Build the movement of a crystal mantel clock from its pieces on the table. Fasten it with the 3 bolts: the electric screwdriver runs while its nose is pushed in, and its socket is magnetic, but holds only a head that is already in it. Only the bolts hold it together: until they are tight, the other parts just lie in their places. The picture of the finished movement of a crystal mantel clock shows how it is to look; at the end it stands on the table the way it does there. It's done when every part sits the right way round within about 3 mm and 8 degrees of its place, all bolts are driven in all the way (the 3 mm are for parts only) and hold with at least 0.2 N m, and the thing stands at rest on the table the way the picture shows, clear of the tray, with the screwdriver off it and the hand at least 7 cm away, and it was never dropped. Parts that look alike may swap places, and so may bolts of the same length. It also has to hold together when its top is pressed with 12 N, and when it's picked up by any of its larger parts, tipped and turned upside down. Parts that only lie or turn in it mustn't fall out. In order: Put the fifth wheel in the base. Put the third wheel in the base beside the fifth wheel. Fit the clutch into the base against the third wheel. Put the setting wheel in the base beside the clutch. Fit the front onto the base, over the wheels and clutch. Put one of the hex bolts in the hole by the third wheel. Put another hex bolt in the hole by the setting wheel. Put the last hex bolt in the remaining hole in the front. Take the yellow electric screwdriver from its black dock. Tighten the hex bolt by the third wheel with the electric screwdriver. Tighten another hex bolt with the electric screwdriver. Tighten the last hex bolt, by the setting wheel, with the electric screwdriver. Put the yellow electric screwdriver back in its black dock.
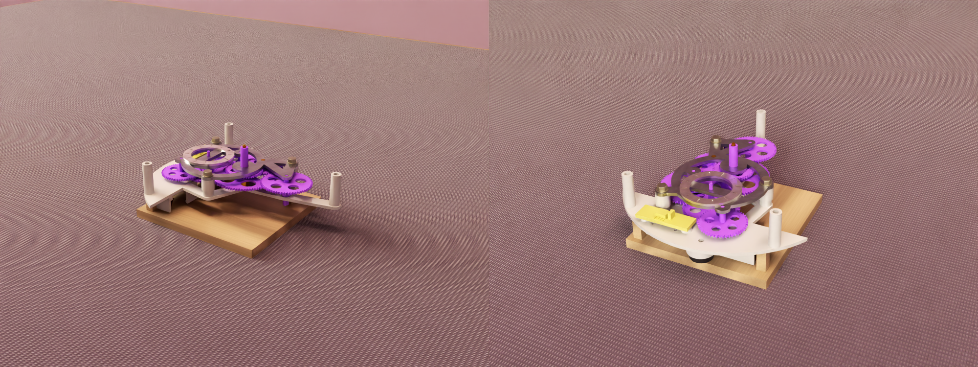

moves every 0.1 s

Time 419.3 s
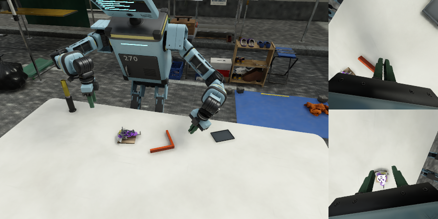C536 R408654472500600498490501600048e355614527 L534694461460591514559537428006e578651528

L459496499515475506500
L460496499516476506500
L460497499516477506500
L460497499517477505500
L459496499518477505500
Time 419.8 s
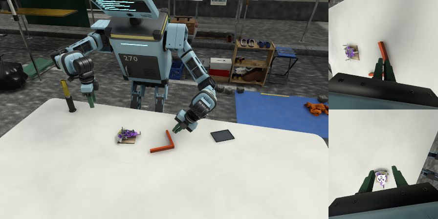C536 R408654472500600498490501600048e355614527 L514692461445582519576558470006e566658523

L459495498519478505500
L460495498520479504500
L460496498521480504500
L460497498521480504500
L460497497522481503500
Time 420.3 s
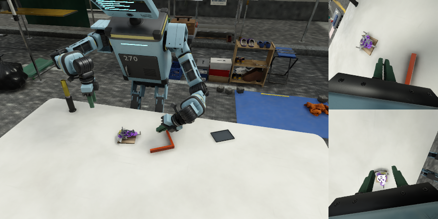C536 R408654472500600498490501600048e355614527 L489690460430567524571564530006e553664519

L460496497523482503500
L459495498523483503500
L460494499523483503500
L460495500524484503500
L460497500525485503500
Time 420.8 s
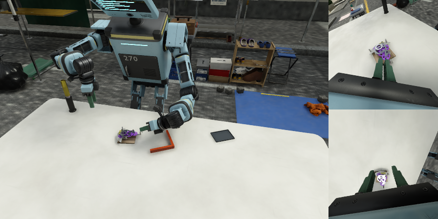C536 R408654472500600498490502600048e355614527 L466687459418551527551542575006e538667516

L461498499526486502500
L462498498526488502500
L462500497525489502500
L468504497521491501500
L478508498515493501500
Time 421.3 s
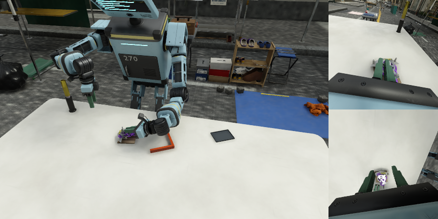C536 R408654472500600498490501600048e355614527 L446687457411536530533504594006e523667514

L489511499509496501500
L496512500
L499508500
L500504500
L501502500
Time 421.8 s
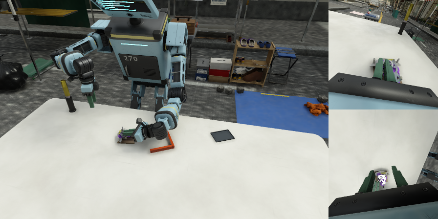C536 R408654472500600498490502600048e355614527 L445692457410533529531500595006e520667514

hold
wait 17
L500501501
L501503501
L501505500
L501505500
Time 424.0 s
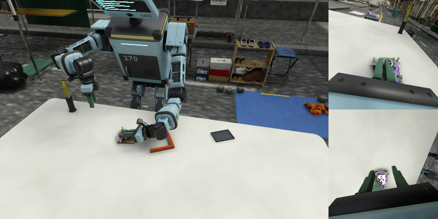C536 R408654472500600498490502600048e355614527 L445693458410533529531500595006e520668514

L500503500
L500503500
L499502500
L498501500
L498501500500500500500
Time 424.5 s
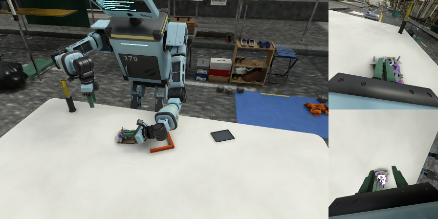C536 R408654472500600498490502600048e355614527 L445694458410533529531500595006e519667514

L499500500
L500500501
L501501501
L501502500
hold
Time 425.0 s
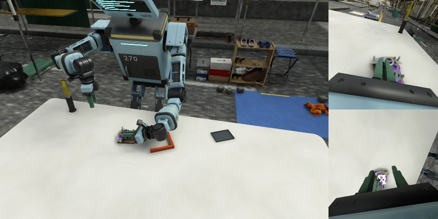C536 R408654472500600498490502600048e355614527 L445694458410533529531500595006e519668514

hold
hold
hold
hold
hold
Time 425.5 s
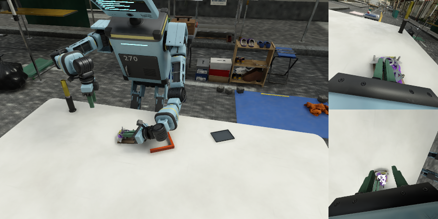C536 R408654472500600498490502600048e355614527 L445695458410533529531500595006e519667514

hold
hold
hold
hold
hold
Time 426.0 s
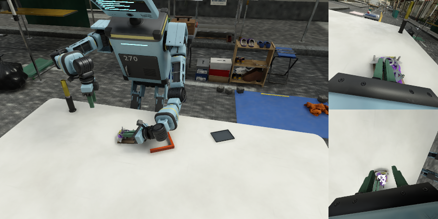C536 R408654472500600498490502600048e355614527 L445695458410533529531500595006e519667514

hold
hold
hold
L500500500500500500515
L500500500500500500505
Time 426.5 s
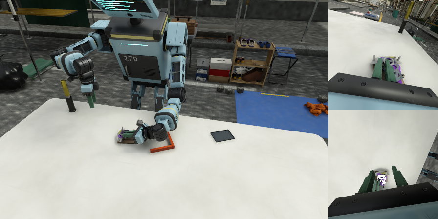C536 R408654472500600498490502600048e355614527 L445695458410533529531500595016e519667514

hold
hold
hold
hold
hold
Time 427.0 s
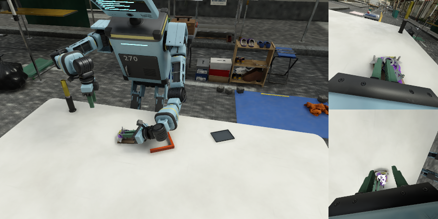C536 R408654472500600498490502600048e355614527 L445695458410533529531500595011e519667514

hold
hold
hold
hold
hold
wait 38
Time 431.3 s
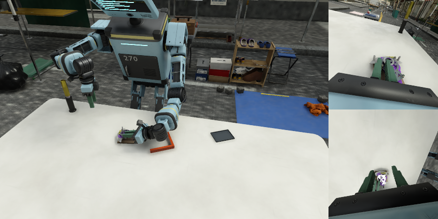C536 R408654472500600498490502600048e355614527 L445695458410533529531500595011e519667514

R500500500500500500508
R497499503500499500500 L500499500
R492499508500497500500 L501496500
R482497516500493500500e478490514 L502491501500501500500
R473495525500489500500 L503486503500503500503
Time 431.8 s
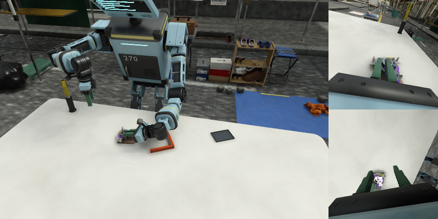C536 R404653476500600498485502599056e350612530 L445693458411533530532500595011e520668514

R467493530500487500500 L505487509500506500500
R465494533501487500500 L507493515500511499495
R464493533501486500500 L506499515500511499500
R463492532500486500500 L504502509500507500500
R463492532500486500500 L503504505500504500500
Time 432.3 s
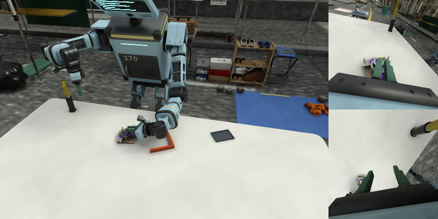C536 R382649495500600497458502591056e332611548 L448690464416534543546500589008e521666513

R464493534501486500500
R465494534501486500500e476493542
R467493534501486500500
R467492533501486500500
R465492533500486500500
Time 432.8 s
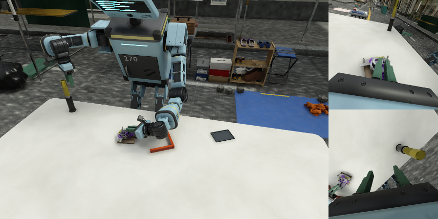C536 R363645514501600498435502576056e319608572 L449690464417534544547500588008e521667512

R463493534501486500500
R463493534501486500500
R468494531500487500500
R474496525500489500500
R482498516501492500500
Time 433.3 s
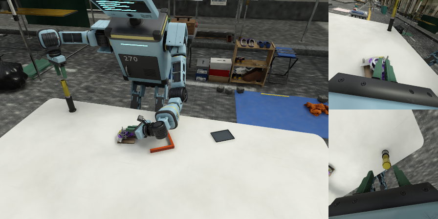C536 R346642530501600498419502558056e315605597 L448690464417534544547500589008e521667512

R490499508
R496499503500499501500
hold
R500500500500500500500
hold
hold
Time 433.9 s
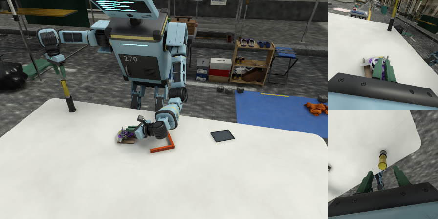C536 R344642531501600498417502556056e315605601 L448690464417534544547500589008e521667512

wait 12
R500500500500500500488
R500503500
R501508500
R501516499
R502522498
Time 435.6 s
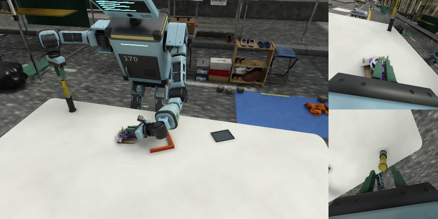C536 R345645531501600498417502556044e315606601 L449690464417534544547500589008e521667512

R500527499
R499529500
R499527501
R500523501
R500515500
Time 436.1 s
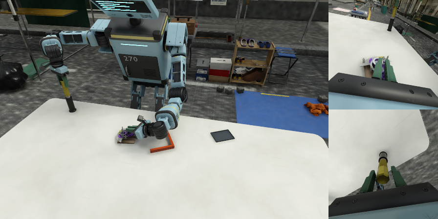C536 R345659531501600499417502556044e315608602 L448690464417534544547500589008e521667512

R500509500
hold
hold
R500500500500500500460
R500500500500500500460
